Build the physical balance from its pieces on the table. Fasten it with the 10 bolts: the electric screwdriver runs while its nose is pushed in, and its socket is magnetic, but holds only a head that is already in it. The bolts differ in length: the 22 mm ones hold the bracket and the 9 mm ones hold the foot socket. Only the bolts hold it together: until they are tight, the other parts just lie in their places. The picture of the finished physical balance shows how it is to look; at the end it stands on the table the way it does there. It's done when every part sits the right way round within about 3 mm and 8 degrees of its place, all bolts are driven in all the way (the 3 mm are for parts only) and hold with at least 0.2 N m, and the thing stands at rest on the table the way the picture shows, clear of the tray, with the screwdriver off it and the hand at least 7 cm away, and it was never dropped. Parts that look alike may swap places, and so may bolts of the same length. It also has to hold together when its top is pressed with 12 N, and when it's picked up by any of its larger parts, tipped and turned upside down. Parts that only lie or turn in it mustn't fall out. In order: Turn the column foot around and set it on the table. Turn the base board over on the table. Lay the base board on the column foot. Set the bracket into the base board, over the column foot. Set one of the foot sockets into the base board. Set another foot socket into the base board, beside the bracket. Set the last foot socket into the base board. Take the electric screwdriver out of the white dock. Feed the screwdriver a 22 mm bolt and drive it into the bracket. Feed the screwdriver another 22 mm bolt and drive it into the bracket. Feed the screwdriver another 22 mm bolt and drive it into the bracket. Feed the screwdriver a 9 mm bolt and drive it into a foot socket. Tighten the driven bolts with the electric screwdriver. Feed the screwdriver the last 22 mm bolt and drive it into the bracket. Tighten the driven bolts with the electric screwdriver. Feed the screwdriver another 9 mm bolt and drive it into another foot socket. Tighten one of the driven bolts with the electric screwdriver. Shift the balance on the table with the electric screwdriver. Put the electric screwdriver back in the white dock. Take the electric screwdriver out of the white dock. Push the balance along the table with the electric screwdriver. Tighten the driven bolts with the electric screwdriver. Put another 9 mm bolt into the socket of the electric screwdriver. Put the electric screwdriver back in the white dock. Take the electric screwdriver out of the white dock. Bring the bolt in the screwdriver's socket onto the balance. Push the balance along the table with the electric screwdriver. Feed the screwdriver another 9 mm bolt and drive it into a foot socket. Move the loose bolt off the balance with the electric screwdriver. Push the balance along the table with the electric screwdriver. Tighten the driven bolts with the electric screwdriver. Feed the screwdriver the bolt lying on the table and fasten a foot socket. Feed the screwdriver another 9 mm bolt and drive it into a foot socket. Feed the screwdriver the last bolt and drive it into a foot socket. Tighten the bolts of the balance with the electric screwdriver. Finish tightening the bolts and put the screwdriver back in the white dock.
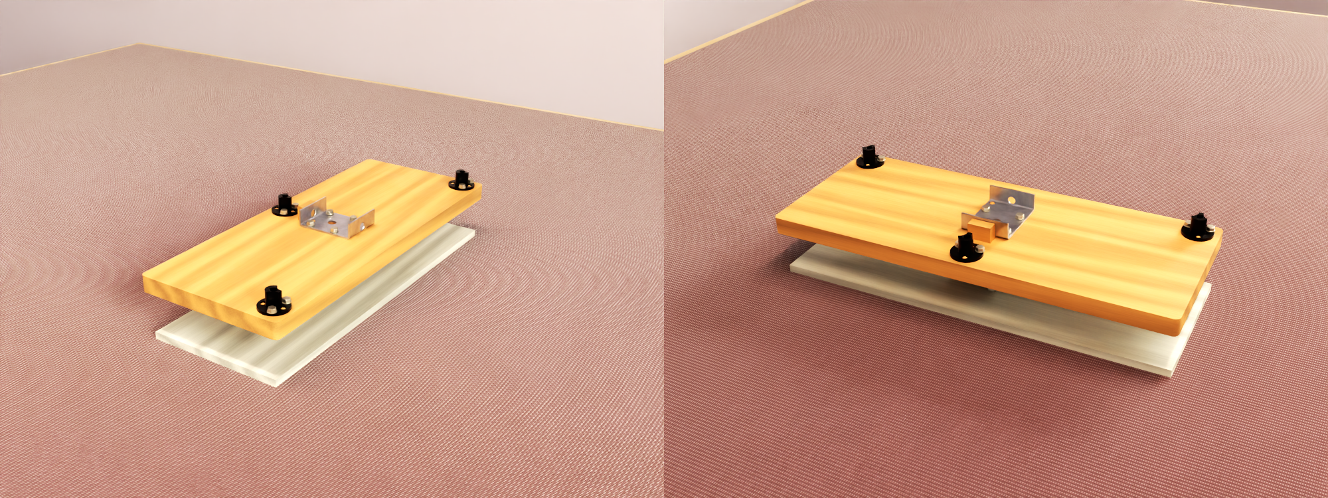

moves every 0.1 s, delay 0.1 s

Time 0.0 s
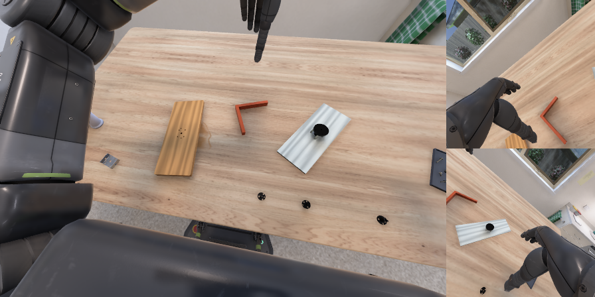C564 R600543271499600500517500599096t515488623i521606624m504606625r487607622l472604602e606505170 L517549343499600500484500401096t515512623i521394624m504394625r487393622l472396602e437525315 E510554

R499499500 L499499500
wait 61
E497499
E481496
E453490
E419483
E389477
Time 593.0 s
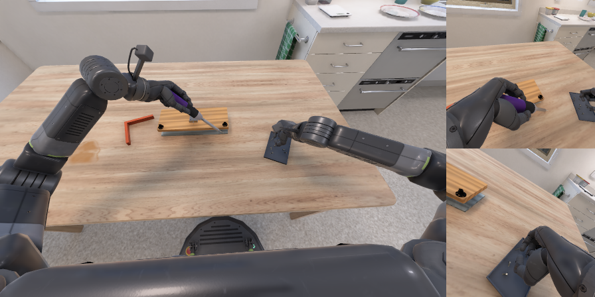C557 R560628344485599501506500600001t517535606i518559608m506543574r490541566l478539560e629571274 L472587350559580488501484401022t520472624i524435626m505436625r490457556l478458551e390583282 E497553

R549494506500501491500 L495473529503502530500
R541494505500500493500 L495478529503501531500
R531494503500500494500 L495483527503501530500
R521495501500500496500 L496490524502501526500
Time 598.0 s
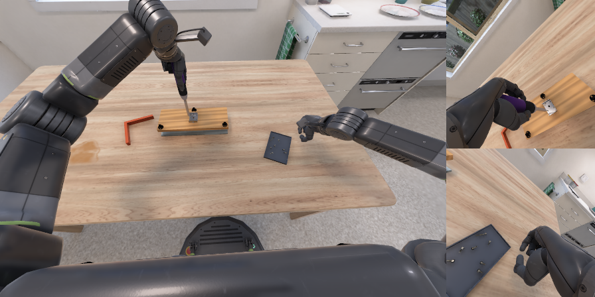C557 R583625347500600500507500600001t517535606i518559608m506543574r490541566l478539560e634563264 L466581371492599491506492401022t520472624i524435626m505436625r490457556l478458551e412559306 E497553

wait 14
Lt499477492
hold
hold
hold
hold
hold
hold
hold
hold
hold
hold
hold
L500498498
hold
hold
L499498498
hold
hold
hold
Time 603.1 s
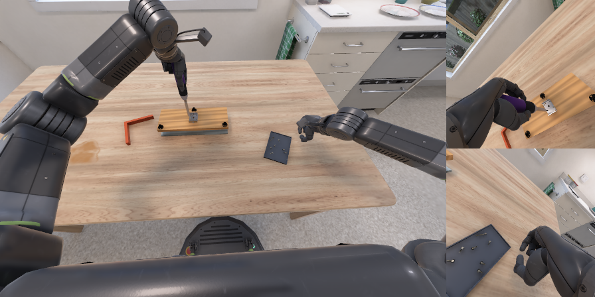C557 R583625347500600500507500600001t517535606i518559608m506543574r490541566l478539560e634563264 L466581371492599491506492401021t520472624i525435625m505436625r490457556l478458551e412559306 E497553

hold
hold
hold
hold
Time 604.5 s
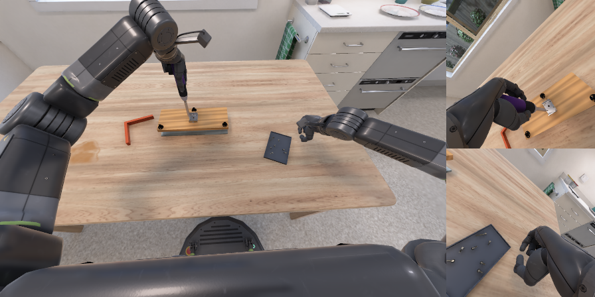C557 R583625347500600500507500600001t517535606i518559608m506543574r490541566l478539560e634563264 L466582371492599491506492401021t520472624i525435625m505436625r490457556l478458551e411560306 E497553

L499502499t500477492
hold
hold
hold
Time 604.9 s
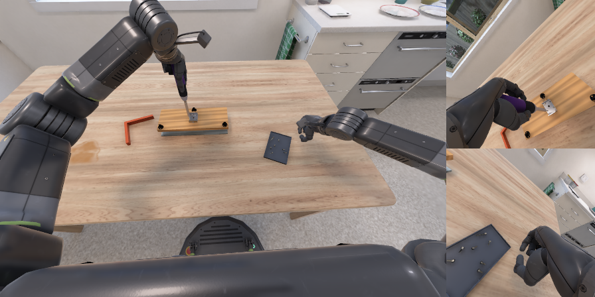C557 R583625347499600500507500600001t517535606i518559608m506543574r490541566l478539560e634563264 L466582371492599491506492401021t520472624i525435625m505436625r490457556l478458551e411560306 E497553

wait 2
L499500499
L499498499
L499497499e498496500
L499496499
hold
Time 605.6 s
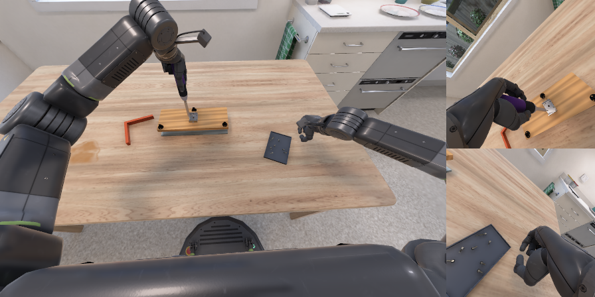C557 R583625347500600500507500600001t517535606i518559608m506543574r490541566l478539560e634563264 L466582371492599491506492401021t520472624i525435625m505436625r490457556l478458551e411559306 E497553

hold
hold
hold
hold
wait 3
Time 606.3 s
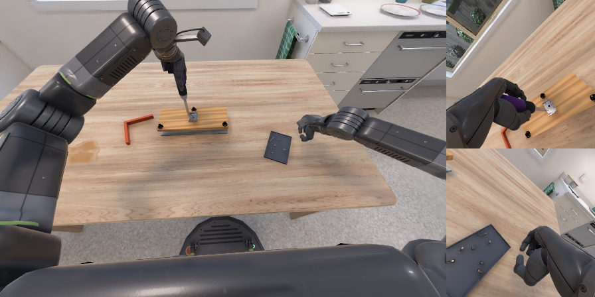C557 R582627345500600500507500600001t517535606i518559608m506543574r490541566l478539560e633565262 L464584369492599491506492401021t520472624i525435625m505436625r490457556l478458551e410561303 E497553

hold
hold
hold
hold
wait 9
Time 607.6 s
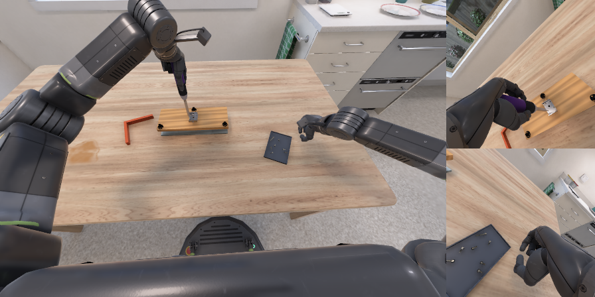C557 R582627345500600500507500600001t517535606i518559608m506543574r490541566l478539560e633565262 L464584369492599491506492401021t520472624i525435625m505436625r490457556l478458551e410561303 E497553

hold
hold
hold
hold
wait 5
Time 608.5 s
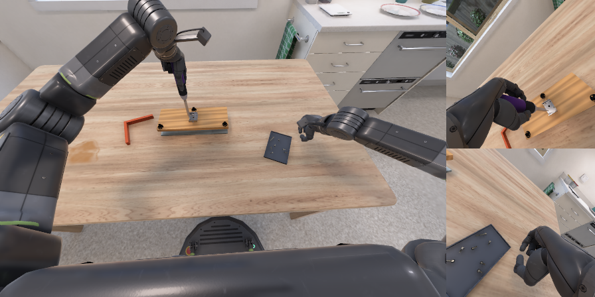C557 R582627345500600500507500600001t517535606i518559608m506543574r490541566l478539560e633565262 L464584369492599491506492401021t520472624i525435625m505436625r490457556l478458551e410561303 E497553

L500497498
hold
hold
hold
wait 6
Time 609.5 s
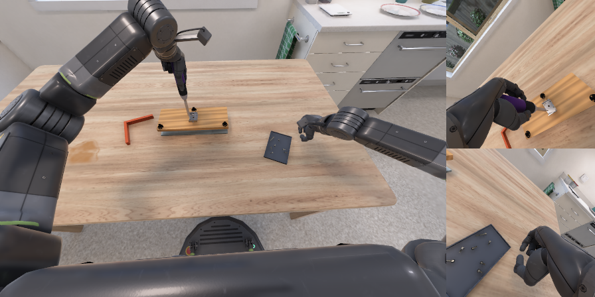C557 R582627345500600500507500600001t517535606i518559608m506543574r490541566l478539560e633565262 L464584369492599491506492401021t520472624i525435625m505436625r490457556l478458551e410561303 E497553

hold
hold
hold
hold
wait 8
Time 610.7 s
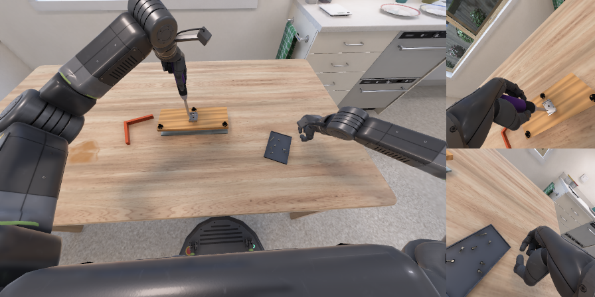C557 R582627345500600500507500600001t517535606i518559608m506543574r490541566l478539560e633565262 L464584369492599491506492401021t520472624i525435625m505436625r490457556l478458551e410561303 E497553

hold
hold
hold
hold
Lt500477492
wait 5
L500499498
hold
